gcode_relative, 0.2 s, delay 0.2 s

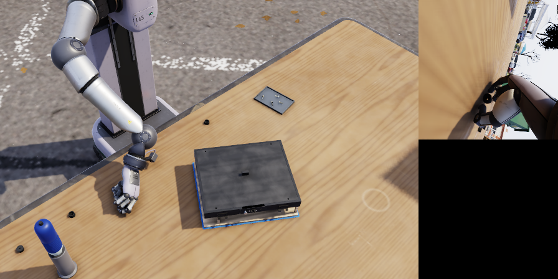R 571 -447 763, -27 -70 -67, 94 -34 -3, 18, tips 14 18 91, 14 61 92, 6 36 62, -8 34 56. Base. Camera 1203 -682 1788, -47 43 -77, 66 75 1

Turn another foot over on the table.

G91 G1 X0.0 Y0.0 Z0.0 A0.0 B0.0 C0.0 S15.6
M100 (thumb) -0.1 3.2 0.0
M100 (index) 0.0 -3.0 0.7
